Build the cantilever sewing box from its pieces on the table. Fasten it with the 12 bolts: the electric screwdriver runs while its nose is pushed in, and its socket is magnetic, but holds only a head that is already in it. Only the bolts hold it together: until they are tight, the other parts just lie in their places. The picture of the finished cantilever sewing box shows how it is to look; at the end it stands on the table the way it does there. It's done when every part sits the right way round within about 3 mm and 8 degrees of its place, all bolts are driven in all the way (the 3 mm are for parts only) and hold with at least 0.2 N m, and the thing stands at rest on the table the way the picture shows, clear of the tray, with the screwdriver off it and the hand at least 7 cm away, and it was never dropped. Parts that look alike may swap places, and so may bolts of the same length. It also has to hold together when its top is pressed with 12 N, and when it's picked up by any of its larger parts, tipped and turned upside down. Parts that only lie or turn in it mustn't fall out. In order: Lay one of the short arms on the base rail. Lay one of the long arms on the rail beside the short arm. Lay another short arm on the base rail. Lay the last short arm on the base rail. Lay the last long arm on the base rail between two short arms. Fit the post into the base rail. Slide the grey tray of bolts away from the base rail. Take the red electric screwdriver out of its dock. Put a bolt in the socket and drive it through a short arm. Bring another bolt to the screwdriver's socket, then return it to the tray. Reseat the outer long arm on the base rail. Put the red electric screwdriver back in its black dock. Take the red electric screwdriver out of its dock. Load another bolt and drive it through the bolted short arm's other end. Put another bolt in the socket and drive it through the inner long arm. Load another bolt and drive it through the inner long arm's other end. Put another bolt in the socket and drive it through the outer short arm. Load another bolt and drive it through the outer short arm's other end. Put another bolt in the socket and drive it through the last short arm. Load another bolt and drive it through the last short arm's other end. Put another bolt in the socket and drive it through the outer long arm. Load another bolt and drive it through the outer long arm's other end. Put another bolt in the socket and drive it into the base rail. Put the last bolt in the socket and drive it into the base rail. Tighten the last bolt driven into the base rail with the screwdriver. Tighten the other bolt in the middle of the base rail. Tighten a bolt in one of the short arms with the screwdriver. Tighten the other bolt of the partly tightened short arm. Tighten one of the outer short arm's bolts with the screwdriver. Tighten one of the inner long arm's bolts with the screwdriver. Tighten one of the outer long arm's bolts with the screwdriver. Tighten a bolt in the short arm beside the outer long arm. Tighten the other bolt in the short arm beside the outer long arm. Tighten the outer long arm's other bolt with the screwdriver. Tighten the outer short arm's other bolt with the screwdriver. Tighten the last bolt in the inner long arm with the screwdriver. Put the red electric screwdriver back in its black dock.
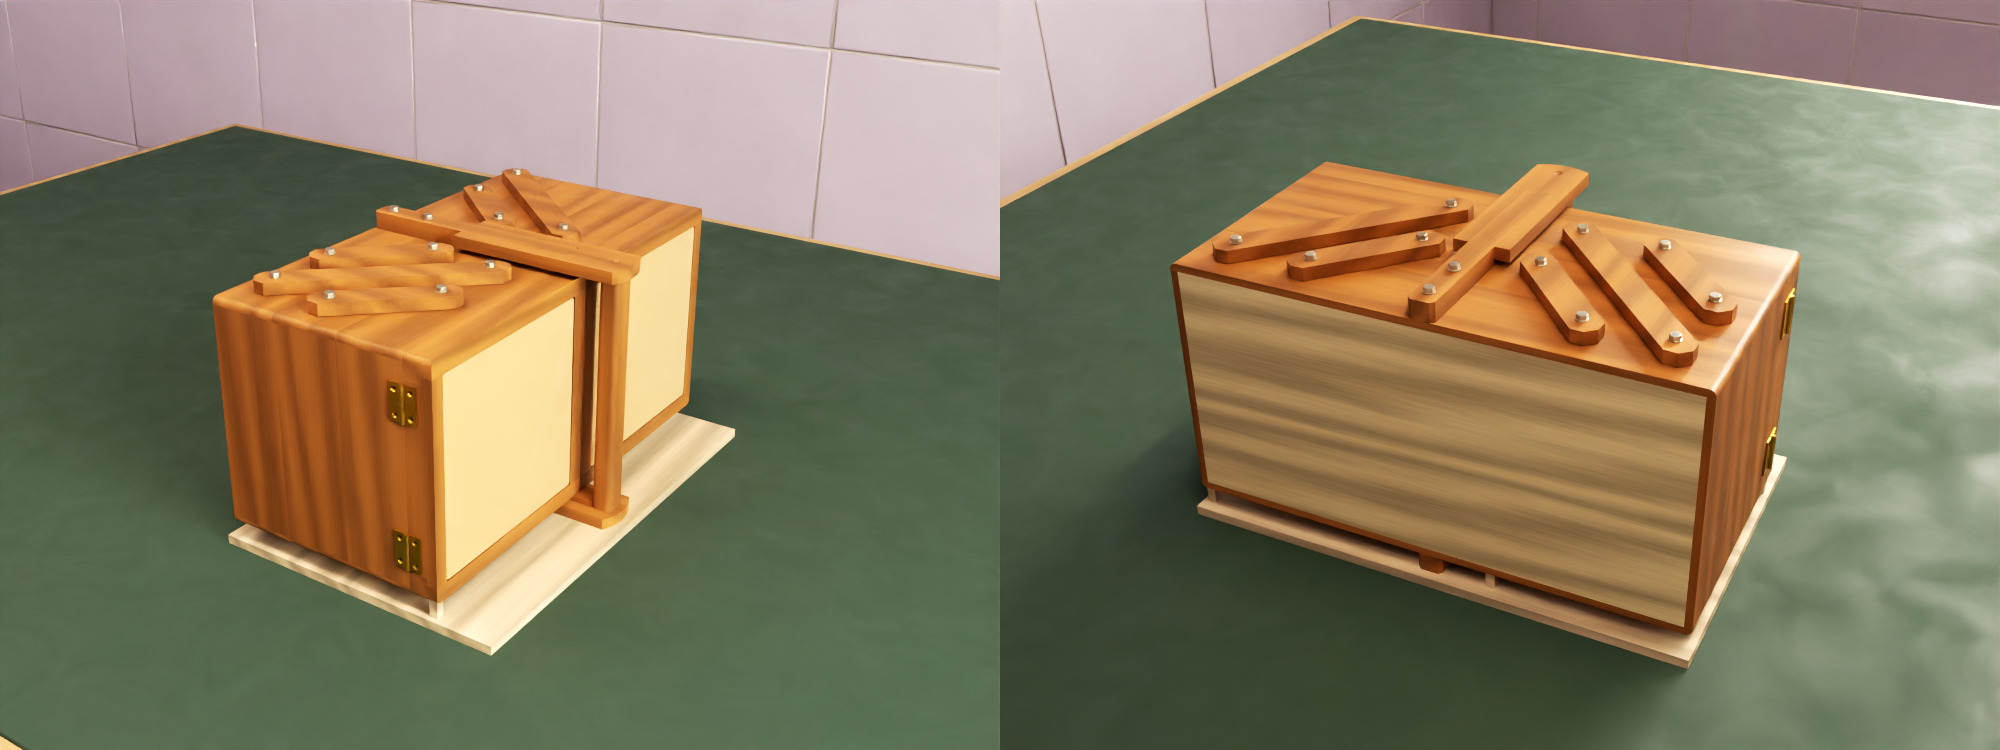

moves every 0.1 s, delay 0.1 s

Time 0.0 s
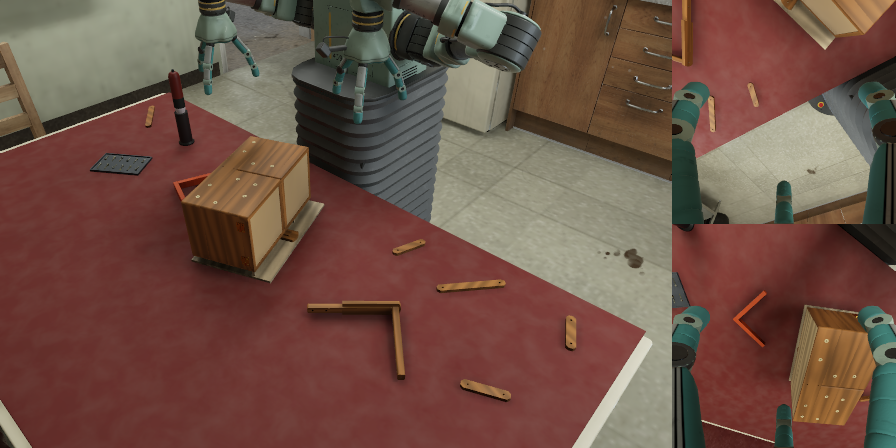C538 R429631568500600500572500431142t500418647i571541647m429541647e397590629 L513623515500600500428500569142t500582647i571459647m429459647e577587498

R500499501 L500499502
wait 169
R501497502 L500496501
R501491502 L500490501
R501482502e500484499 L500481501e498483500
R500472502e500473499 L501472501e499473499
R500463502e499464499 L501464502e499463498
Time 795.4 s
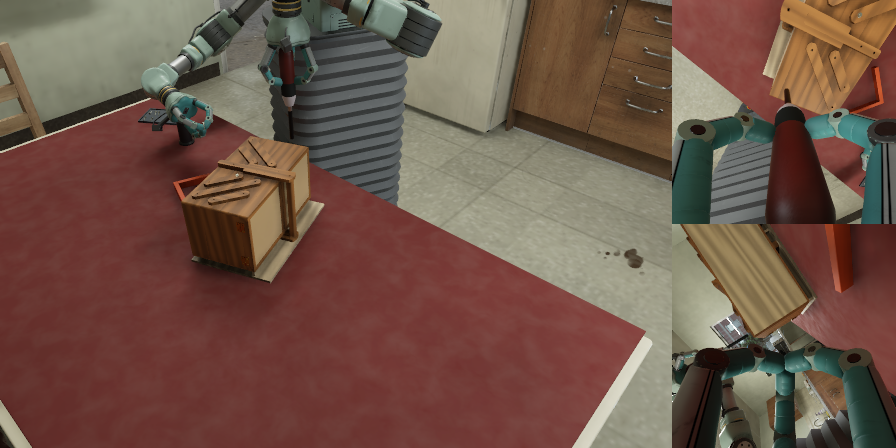C538 R408677587568527431552549570000t500493632i507504633m494505633e402649688 L473623538500600500414500449027t500529633i516493632m484493631e537590525

hold
Lm515511488
Li484513486
hold
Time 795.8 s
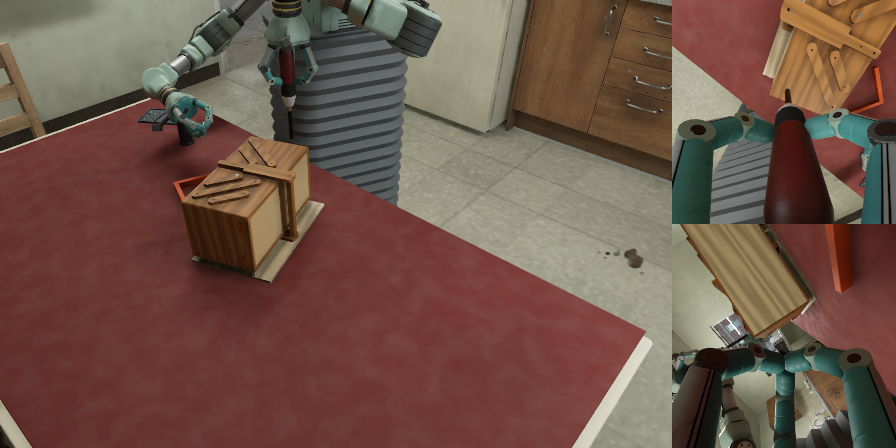C538 R408677587568527431552549570000t500493632i507504633m494505633e402649688 L473623538500600500414500449027t500529633i517493632m484493631e537590525

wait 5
Lt500481488
hold
hold
hold
hold
Lm514512488
hold
hold
Lt500482488
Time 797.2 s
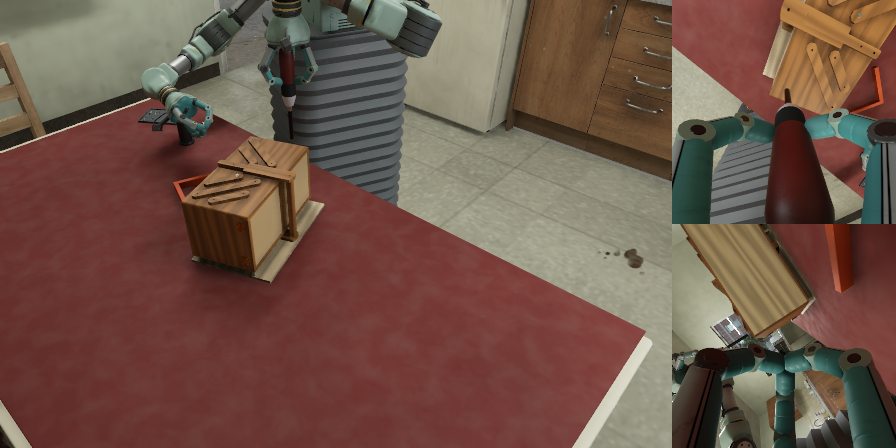C538 R408677587568527431552549570000t500493632i507504633m494505633e402649688 L473623538500600500414500449027t500529633i516493632m484494631e537590525

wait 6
Li485513487
hold
hold
hold
Li485514487
Lm514511489
hold
hold
hold
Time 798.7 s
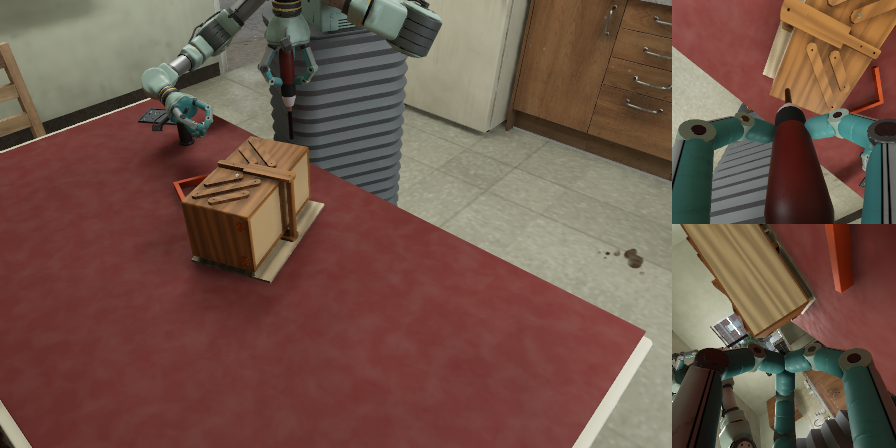C538 R408677587568527431552549570000t500493632i507504633m494505633e402649688 L473623538500600500414500449027t500529633i516493632m484494632e537590525

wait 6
L501499502m513511489
L502502502
L504506503499500500500
L505512505498500500500t500482487
L506515506497500500500
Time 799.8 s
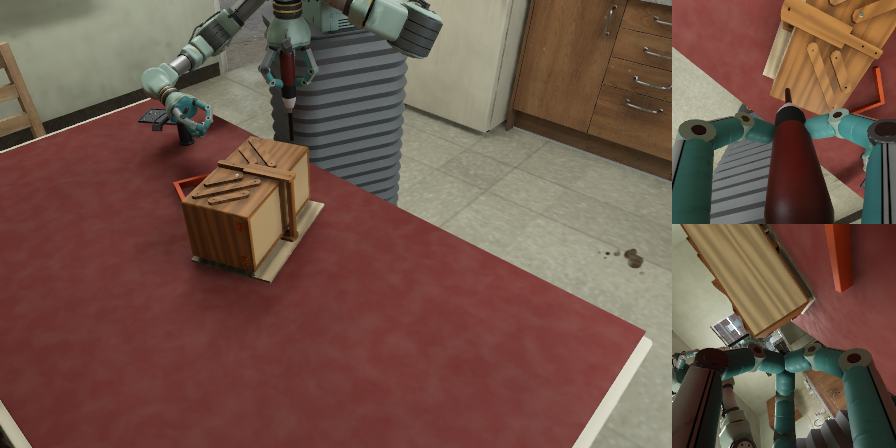C538 R408678587568527431552549570000t500493632i507504633m494505633e402649688 L474625538500600499414499449027t500529633i516493632m484494632e538591525

L505514505
L504510504498500500500i486514487
hold
hold
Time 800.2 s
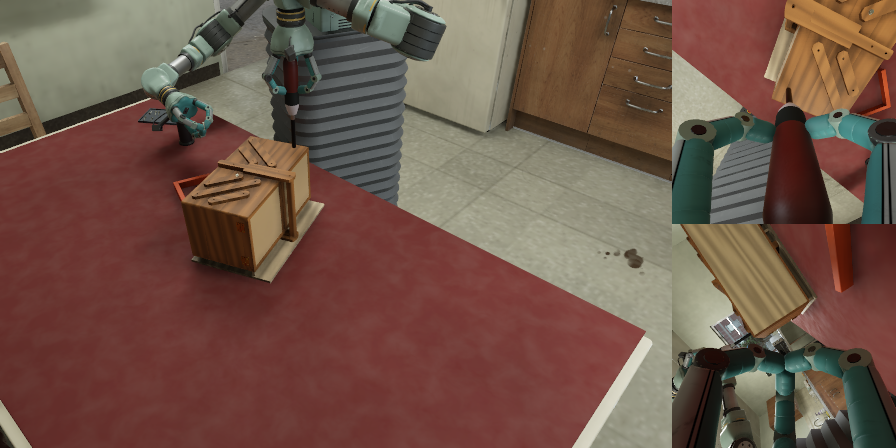C538 R408677587568527431552549570000t500493632i507504633m494505633e402649688 L475630539500600497414498449027t500529633i516493632m484494632e540592526

L501499502
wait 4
Rm506495495
hold
hold
hold
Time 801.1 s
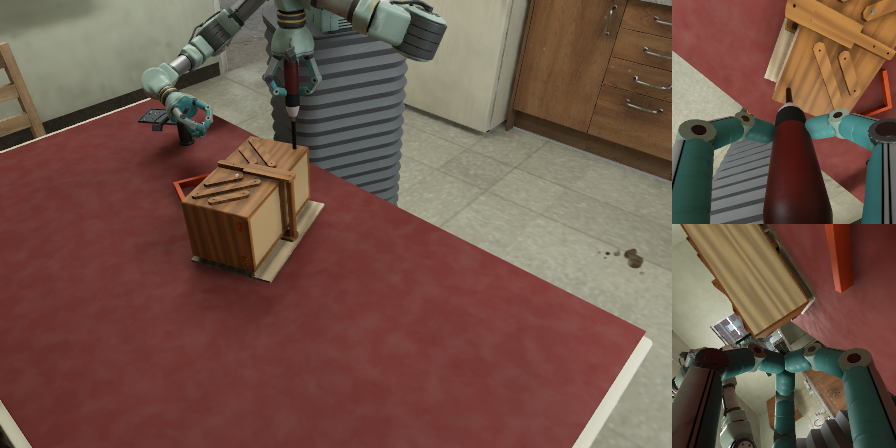C538 R408677587568527431552549570000t500493632i507504633m494505633e402649688 L475630539500600497414498449027t500529633i516493632m484494632e540592526

L501499502
L501500502
L501502502m512512490
L500502502
L500502502t500482488
L500501502
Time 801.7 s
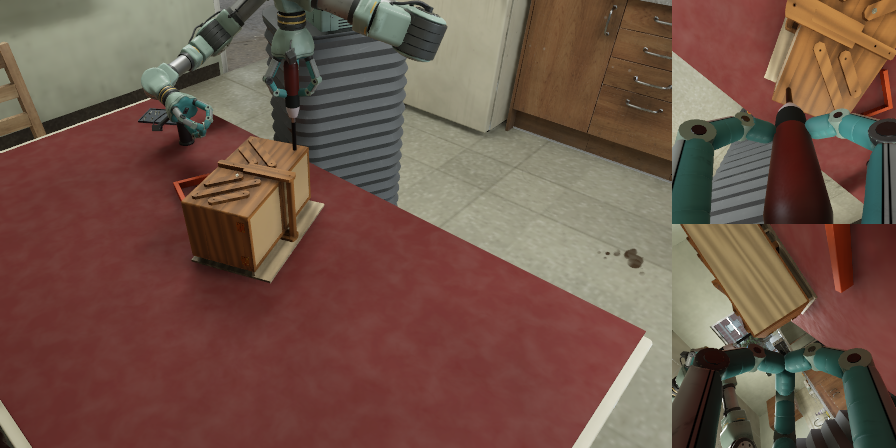C538 R408677587568527431552549570000t500493632i507504633m494505633e402649688 L475631539500600497414498449027t500529633i516493632m484494632e540593526

L501501502
L501501502i487515487
L501502502
L501497501
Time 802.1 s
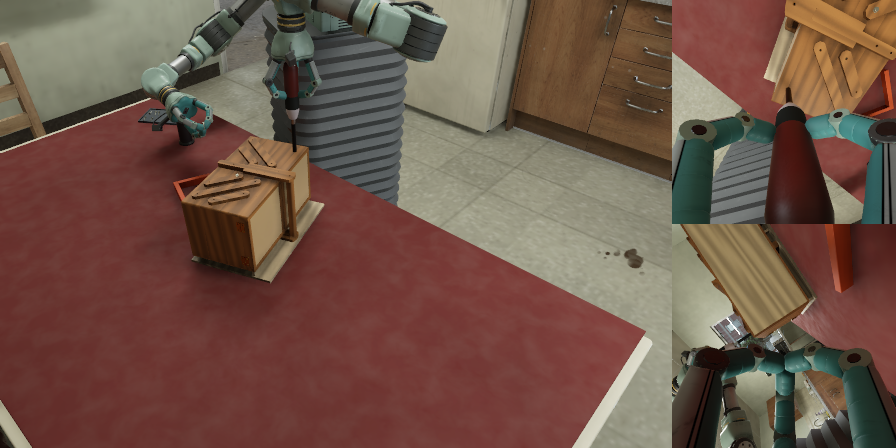C538 R408677587568527431552549570000t500493632i507504633m494505633e402649688 L475632539500600497414498449027t500529633i516493632m483494632e541593526

L501497501t500482489
hold
Lt500482488m512511490
hold
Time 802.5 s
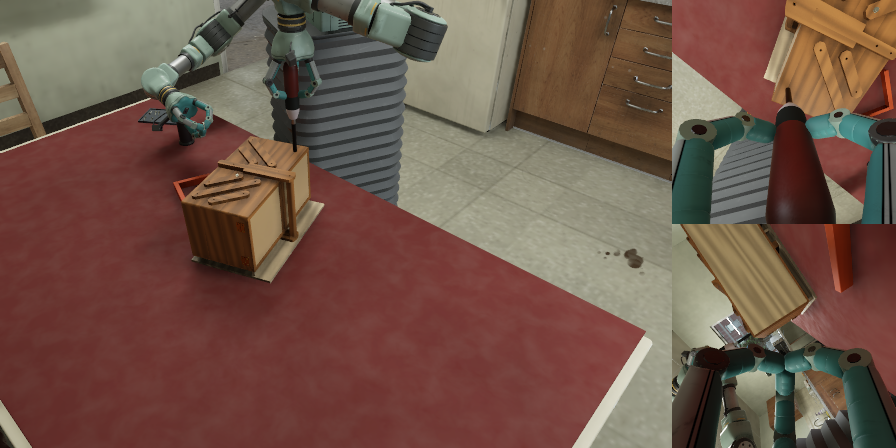C538 R408678587568527431552549570000t500493632i507504633m494505633e402649688 L475632539500600497414498449027t500530633i516493632m484494632e541593526

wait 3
Lt500481488
hold
hold
Lt500482488i487515487
hold
hold
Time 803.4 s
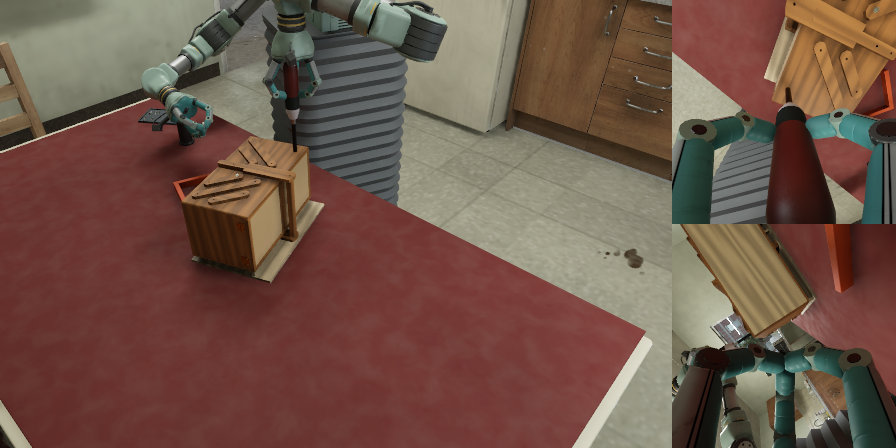C538 R408678587568527431552549570000t500493632i507504633m494505633e402649688 L475632539500600497414498449027t500530633i516494632m484495632e541593526

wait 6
Lt500483490i488513488m510511491
Lt500484490i489513489m509510492
Lt500491495i493507495m505506496
Lt500499500i499501500m501501500
Lt500500501i501500500m500499500
Lt500499500
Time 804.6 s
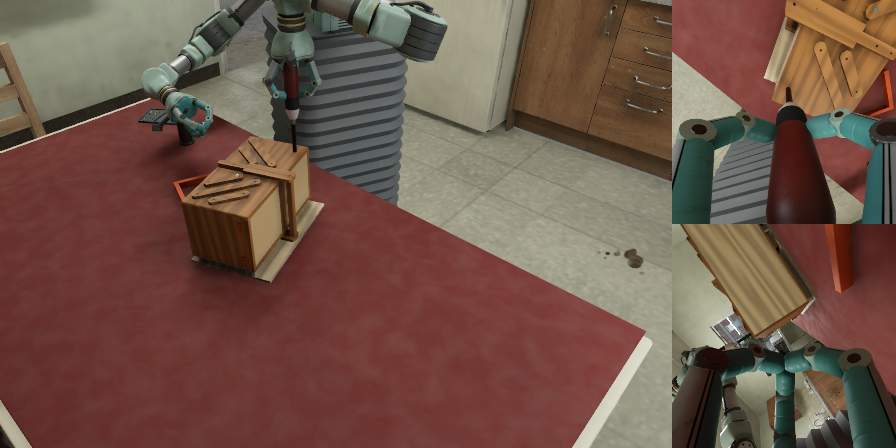C538 R408677587568527431552549570000t500493632i507504633m494505633e402649688 L475632539500600497414498449027t500530633i516494632m483495632e541593526

Lt500499499
hold
Li499501499m500501499
hold
Lm501501499
Lt500498499m501501499
Li498501499
hold
Lm501502499
hold
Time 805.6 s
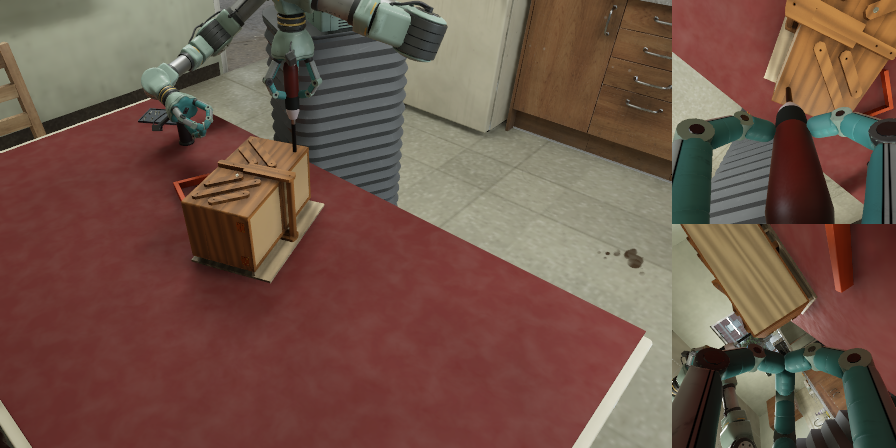C538 R408677587568527431552549570000t500493632i507504633m494505633e402649688 L475632539500600497414498449029t500531633i517493632m483494632e541593526

Lt500498498m502502499
Lt500497497
hold
Lt500497497
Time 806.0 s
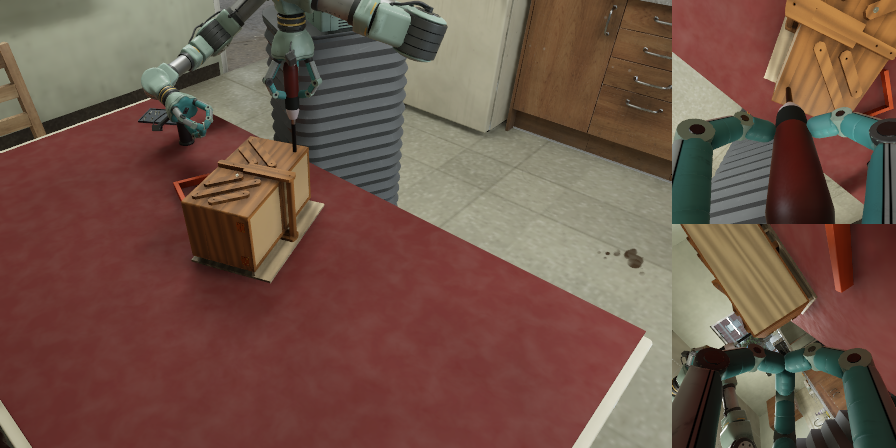C538 R408677587568527431552549570000t500493632i507504633m494505633e402649688 L475632539500600497414498449029t500531632i517493632m483494632e541593526

Lt500497497i498502499
hold
hold
hold
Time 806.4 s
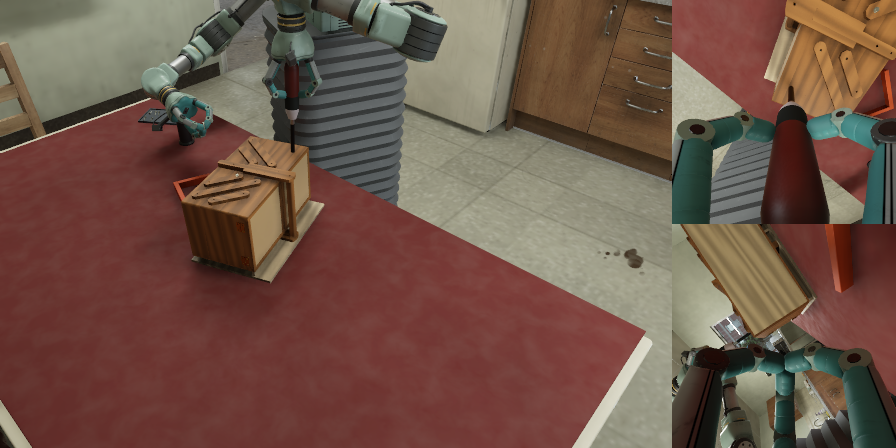C538 R408677587568527431552549570000t500493632i507504633m494505633e402649688 L475632539500600497414498449029t500531631i517493632m483494632e541593526

hold
Lm503502499
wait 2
Li498503498
hold
Lt500496498
Lm502502498
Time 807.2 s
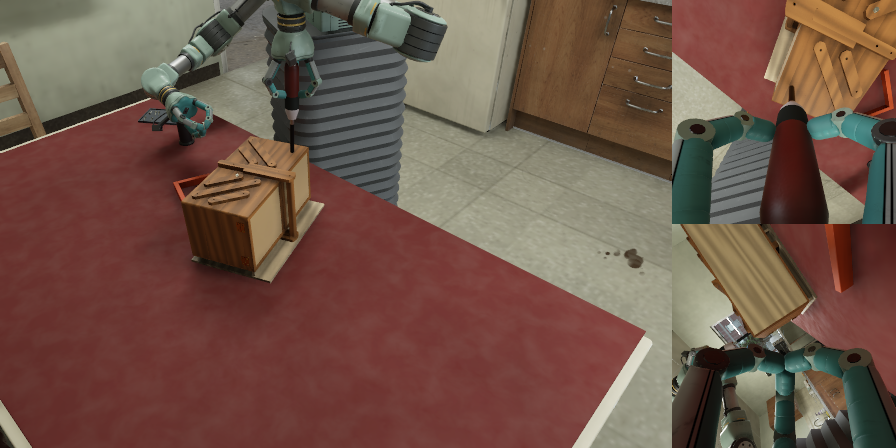C538 R408678587568527431552549570000t500493632i507504633m494505633e402649688 L475632539500600497414498449029t500531631i517493632m483494632e541593526

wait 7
Li497502497
hold
hold
hold
Lt500495498
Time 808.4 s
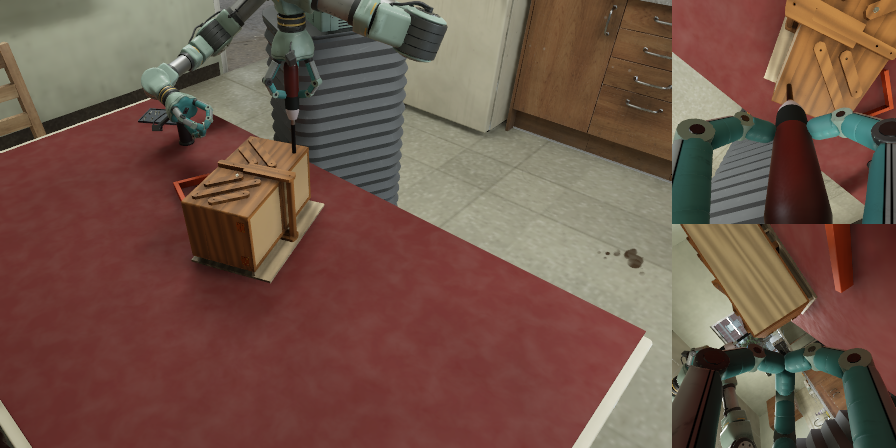C538 R408677587568527431552549570000t500493632i507504633m494505633e402649688 L475632539500600497414498449028t500531631i517493631m483494632e541593526

Lm503502498
hold
Lt500496498i498503499
hold
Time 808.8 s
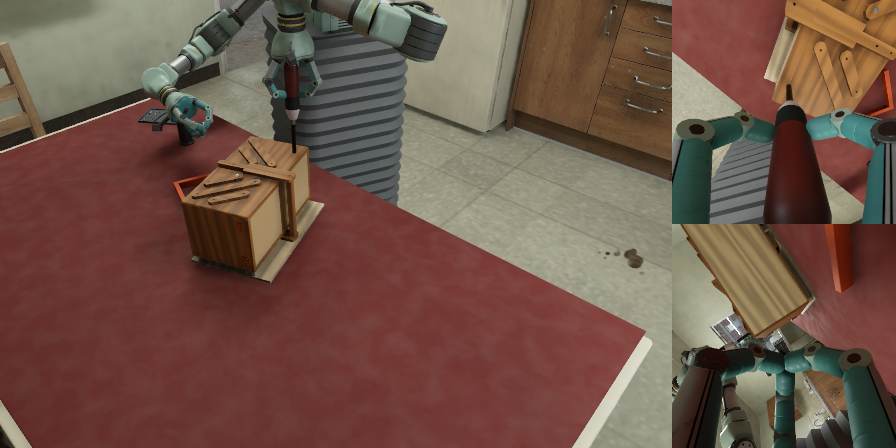C538 R408677587568527431552549570000t500493632i507504633m494505633e402649688 L475632539500600497414498449028t500530631i517493632m483494632e541593526

hold
Lm503502497
hold
hold
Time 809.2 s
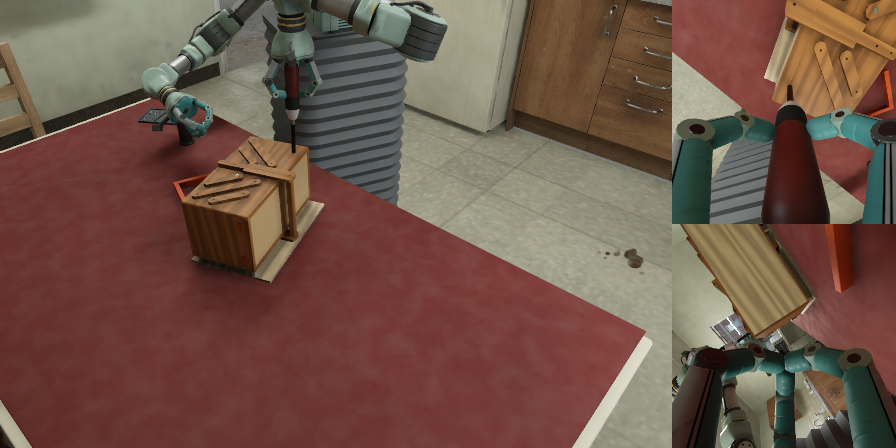C538 R408677587568527431552549570000t500493632i507504633m494505633e402649688 L475632539500600497414498449028t500530631i517493632m483494632e541593526

hold
Li497504498
Lm502503498
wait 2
Lm503503499
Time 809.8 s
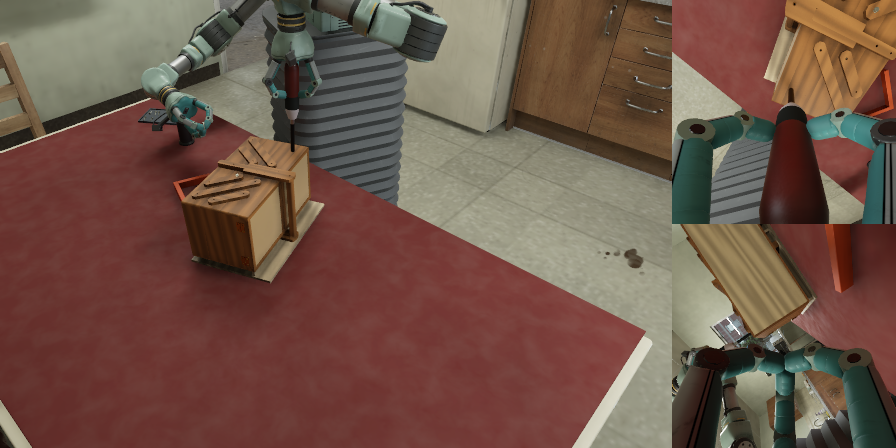C538 R408677587568527431552549570000t500493632i507504633m494505633e402649688 L475632539500600497414498449028t500530631i517493632m483494631e541593526

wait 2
Lt500496498
hold
Li496503497
hold
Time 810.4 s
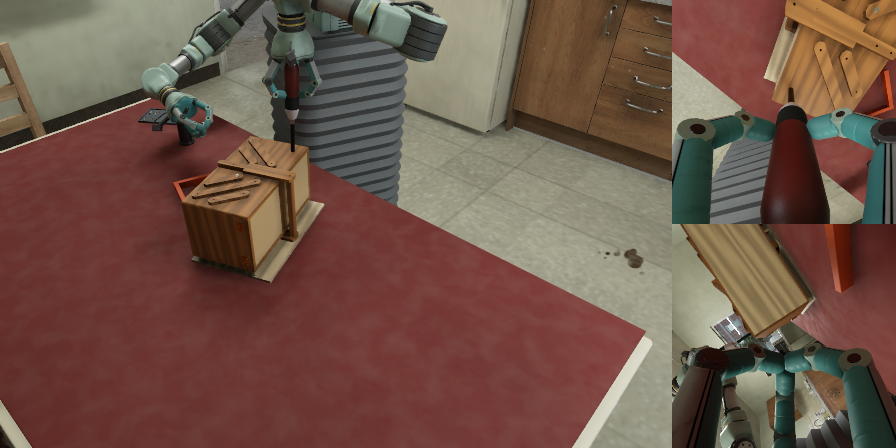C538 R408677587568527431552549570000t500493632i507504633m494505633e402649688 L475632539500600497414498449028t500530631i517494632m483494632e541593526

hold
hold
Lm502502498
hold
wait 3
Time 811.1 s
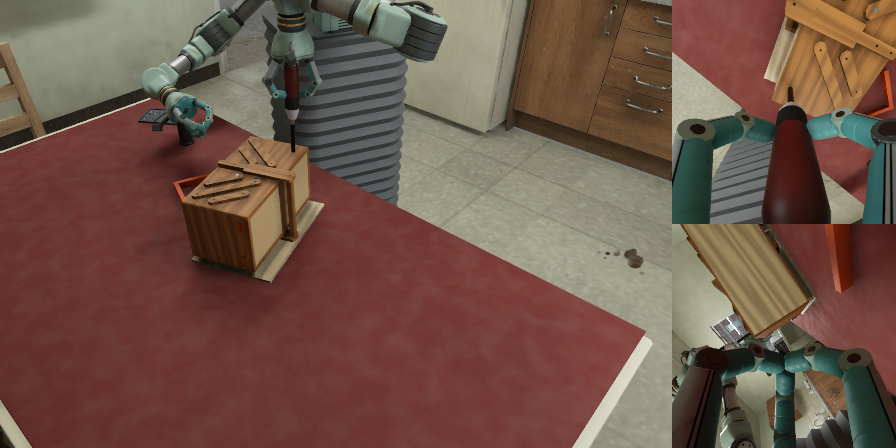C538 R408677587568527431552549570000t500493632i507504633m494505633e402649688 L475632539500600497414498449028t500530631i517493632m483494632e541593526

Lm503502498
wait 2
Lt500499500i498502497m501501498
hold
Lt500500501i499502498
Lm501501499
L500497502t500501501i501501499m499500500
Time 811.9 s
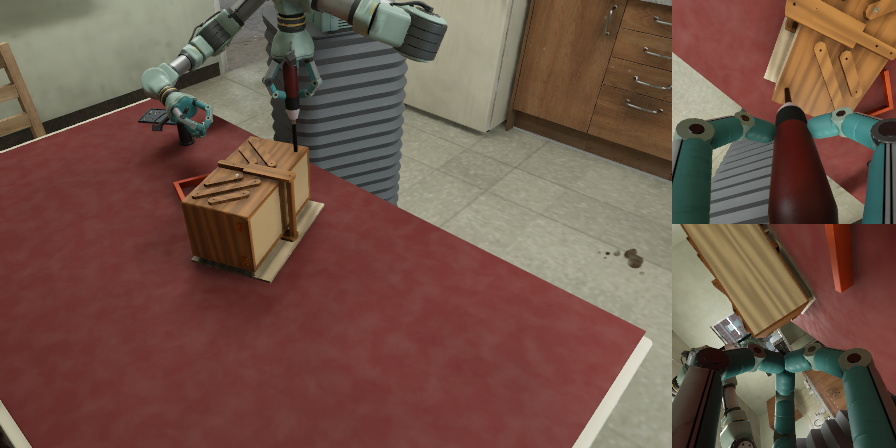C538 R408677587568527431552549570000t500493632i507504633m494505633e402649688 L475632539500600497414498449029t500532632i517494631m483494631e541593526

L500497501i502500499m498499500
L498497500t500503502
L496497499501500500500i502499500m498498500
L494497498502500500500t500501503i502498501
L493497498i507493502m493494501
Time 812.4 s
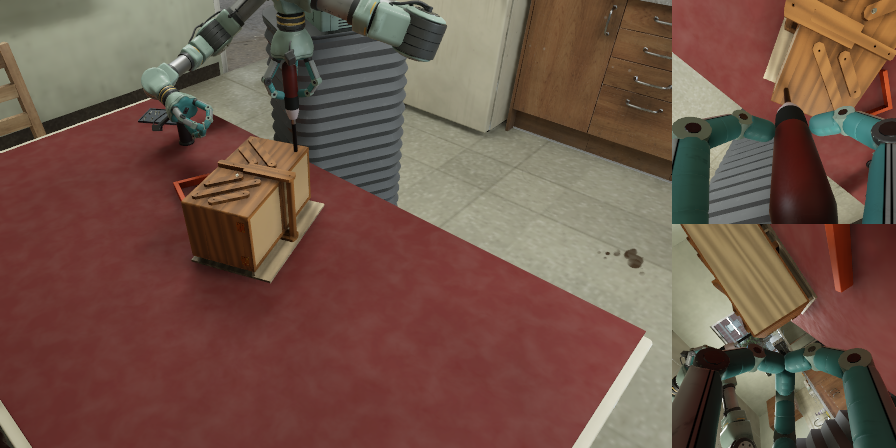C538 R408677587568527431552549570000t500493632i507504633m494505633e402649688 L474631539500600497414498449034t500534634i519493630m481493631e540592526

L493497499502500500500t500498500i507493502m493493501
Lt500497496i506494501m494494501
L497498500501500500500m497496501
Lt500498498i501498500
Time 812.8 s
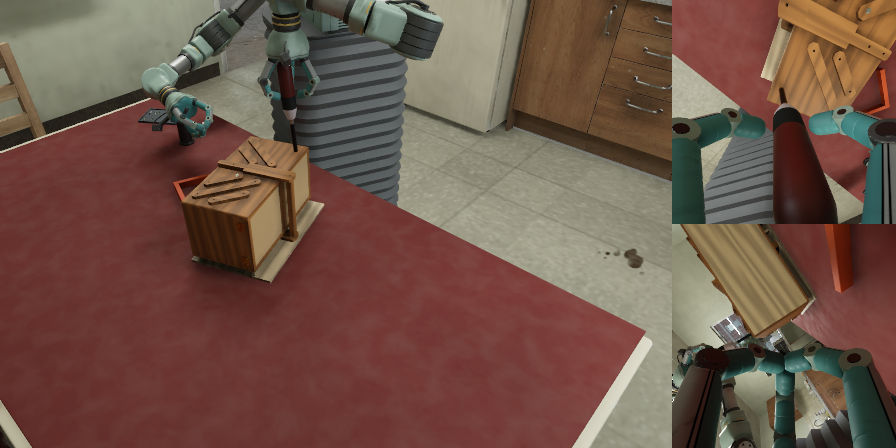C538 R408678587568527431552549570000t500493632i507504633m494505633e402649688 L472631538500600499414500449044t500533635i526487632m474487632e538591525

hold
hold
Lt500501501i499500500m501500500
Lt500497499i493503497m507504497
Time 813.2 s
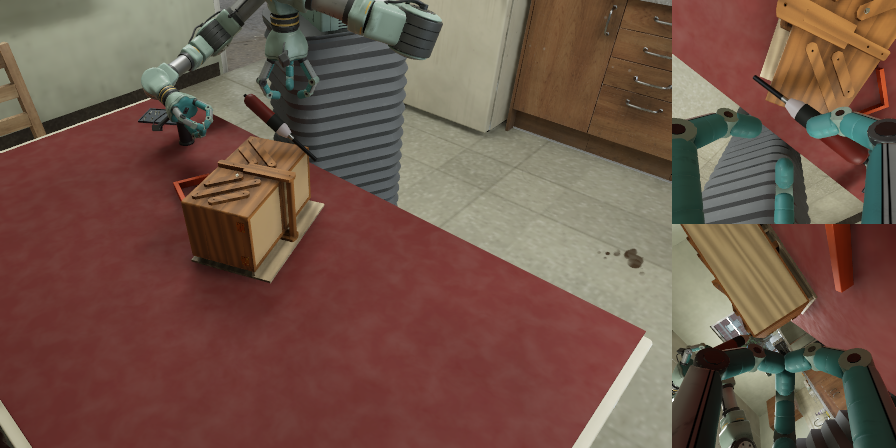C538 R408677587568527431552549570000t500493632i507504633m494505633e402649688 L472631538500600500414500449045t500531633i526485632m473485633e538591525

Lt500491496i487507493m514507493
Lt500487493i483510490m518510489
Lt500500501i503499503m497498503
Lm491495506
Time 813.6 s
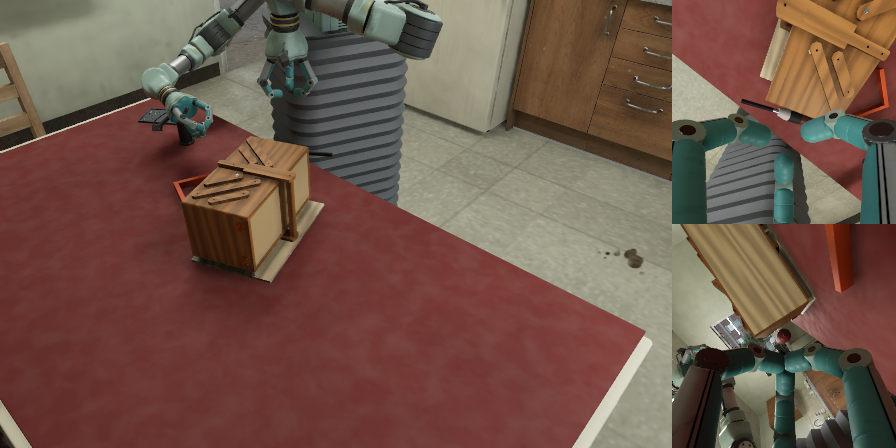C538 R408677587568527431552549570000t500493632i507504633m494505633e402649688 L471631538500600500414500449023t500523629i515491627m485491627e538591525

hold
Li505497502
hold
hold
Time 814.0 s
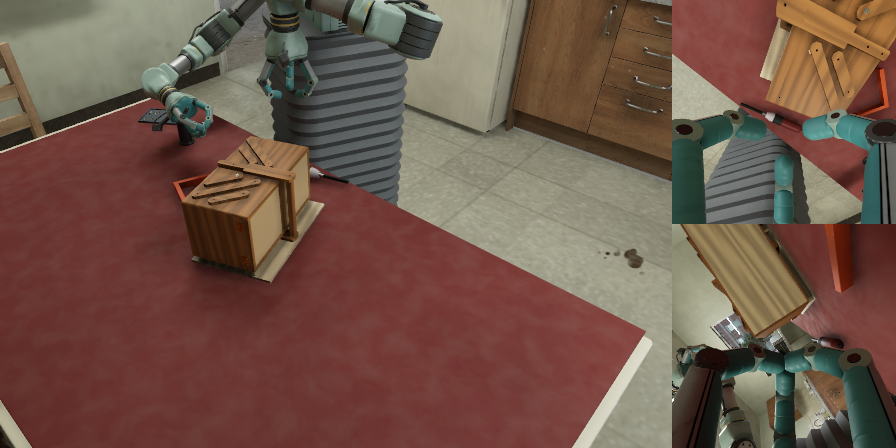C538 R408677587568527431552549570000t500493632i507504633m494505633e402649688 L472631538500600500414500449037t500527632i523487632m477487632e538591525

hold
hold
Lt500498500i499501500m501501500
Lt500495499i496502498m504503498
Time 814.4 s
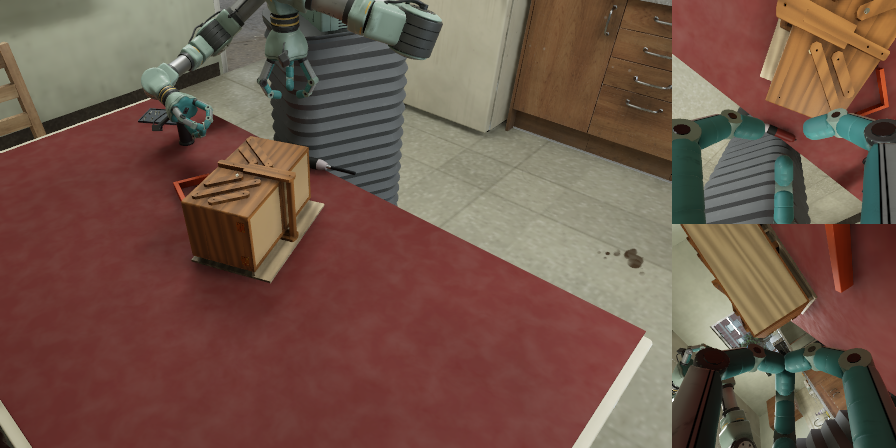C538 R408677587568527431552549570000t500493632i507504633m494505633e402649688 L472631538500600500414500449039t500528632i524486632m477486633e538591525

Lt500493497i492504496m508505496
Lt500490496i487507493m513507493
Lt500492496m511506494
Lt500504503i505497504m495497504
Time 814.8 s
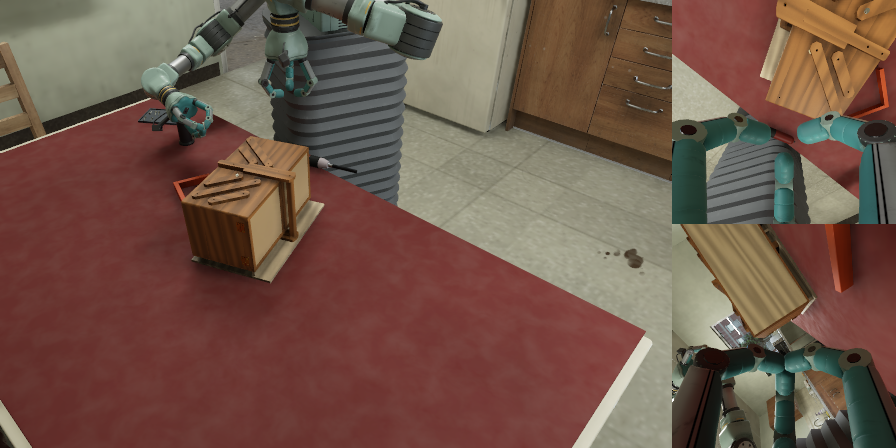C538 R408677587568527431552549570000t500493632i507504633m494505633e402649688 L472631538500600500414500449023t500520630i517490629m484491629e538591525

Li509495506m491495506
hold
Lt500503501
hold
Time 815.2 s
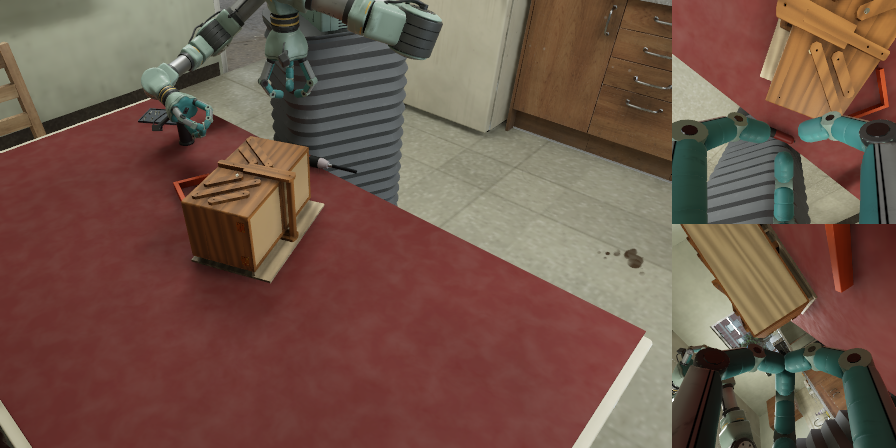C538 R408677587568527431552549570000t500493632i507504633m494505633e402649688 L472631538500600500414500449030t500524633i520488632m480489632e538591525

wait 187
R500498503
R494495508
R487489515
R482473519501499502500
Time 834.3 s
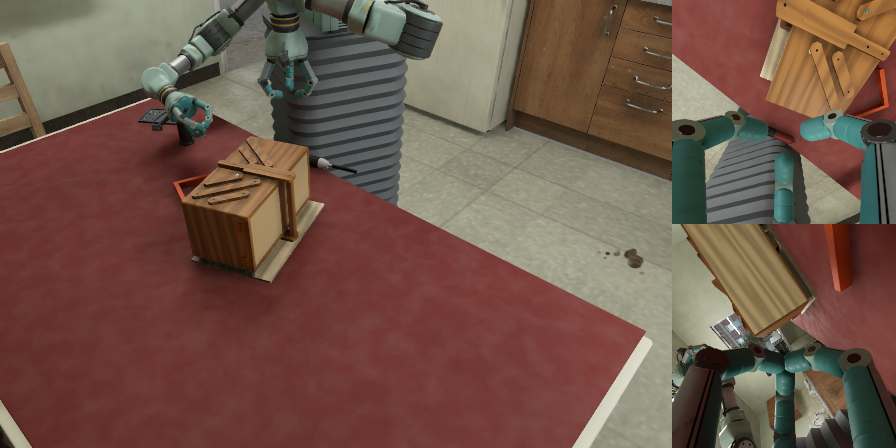C538 R407677588568527431552549570000t500493632i507504633m494505633e402649689 L472631538500600500414500449033t500525633i521488633m479488633e538591525

R481458521502498504500
R485443519502497505500
R489435517503497506500
R493430515503497507500
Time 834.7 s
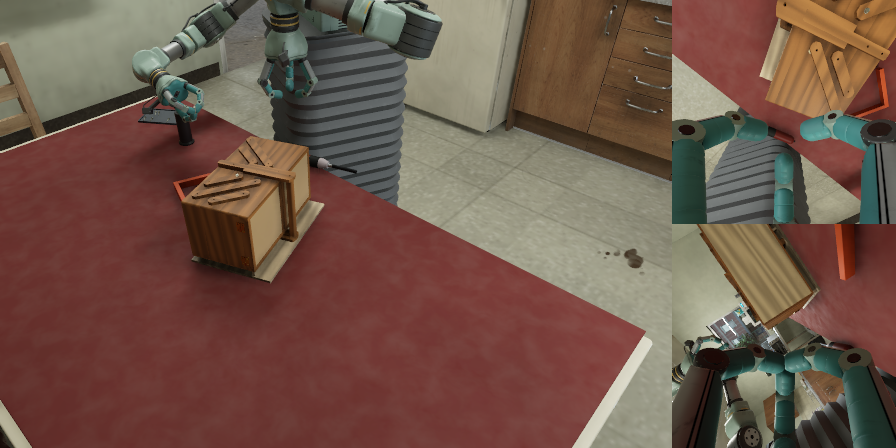C538 R401663594568531433549549572000t500493632i507504633m494505633e395641696 L471631538500600500414500449033t500525633i521488633m479488633e538591525

R494429516504497508500
R491435522505495511500
R488444529507494514500
R484457535509492517500
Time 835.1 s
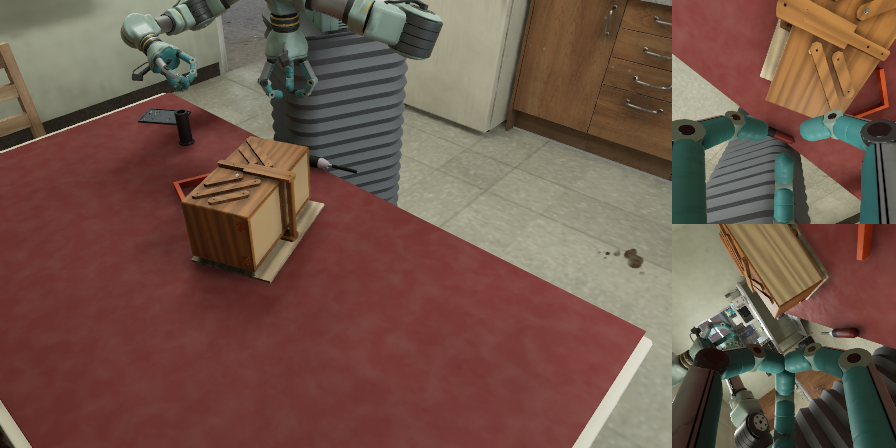C538 R399644600567541438541550577000t500493632i507504633m494505633e387628701 L472631538500600500414500449033t500525633i521488633m479488633e538591525

R481469540511491519500
R478483543511491521500
R477493546512491522500
R476501546512491522500
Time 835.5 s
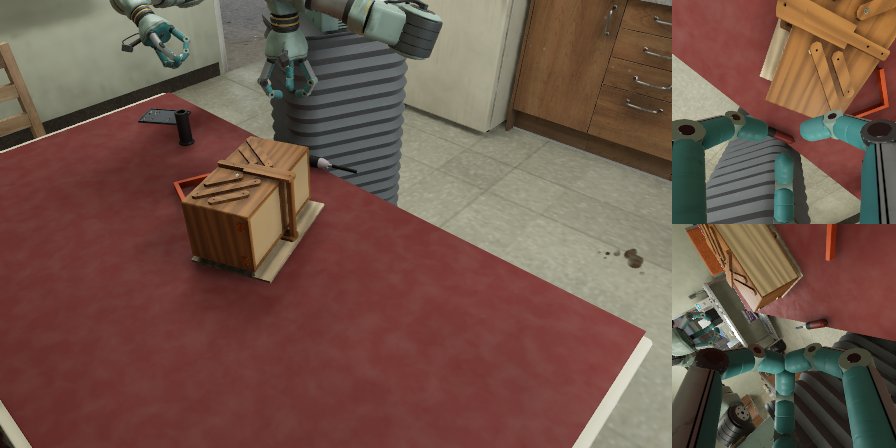C538 R393638610562558448526548584000t500493632i507504633m494505633e383617705 L471631538500600500414500449033t500525633i521488633m479488633e538591525

R474505546512491522500
R473508547512491522500
R472511548512491522500
R471514549513491523500
